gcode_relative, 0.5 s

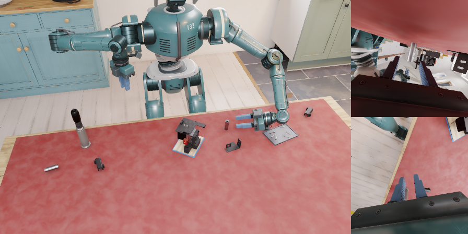R 284 -272 273, -1 1 -100, 80 60 0, 22. L 386 258 53, -28 -92 -26, 96 -29 0, 49. Base. Camera 1342 -214 1029, -73 12 -68, 17 99 -1

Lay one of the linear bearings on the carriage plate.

T2 G91 G1 X0.4 Y1.0 Z-3.4 A-0.1 B0.3 C0.3 S48.9
